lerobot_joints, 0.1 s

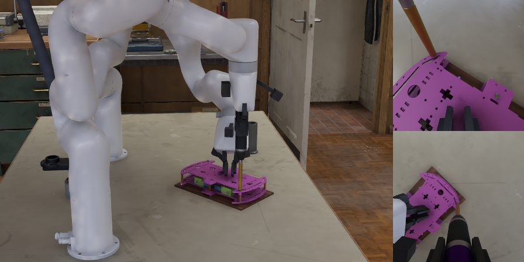R joints 21 -6 5 121 1 65 28, 452 -132 244, 0 1 -100, -3 -100 -1, 31. L joints 27 18 8 126 56 37 -116, 437 -22 78, -13 -55 -82, -97 24 0, 12. Camera 208 -1636 709, 8 95 -30, 100 -8 0
{"right_j1.pos": 21.4, "right_j2.pos": -6.2, "right_j3.pos": 5.2, "right_j4.pos": 121.2, "right_j5.pos": 0.7, "right_j6.pos": 65.3, "right_j7.pos": 27.8, "right_grip.pos": 35, "left_j1.pos": 26.9, "left_j2.pos": 18.3, "left_j3.pos": 7.5, "left_j4.pos": 125.6, "left_j5.pos": 55.9, "left_j6.pos": 37.2, "left_j7.pos": -116.2, "left_grip.pos": 14}

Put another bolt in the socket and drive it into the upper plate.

{"right_j1.pos": 21.4, "right_j2.pos": -5.9, "right_j3.pos": 5.4, "right_j4.pos": 121.8, "right_j5.pos": 0.2, "right_j6.pos": 65.1, "right_j7.pos": 28.2, "right_grip.pos": 21, "left_j1.pos": 26.9, "left_j2.pos": 18.7, "left_j3.pos": 7.6, "left_j4.pos": 125.8, "left_j5.pos": 56.1, "left_j6.pos": 36.9, "left_j7.pos": -116.4, "left_grip.pos": 13}
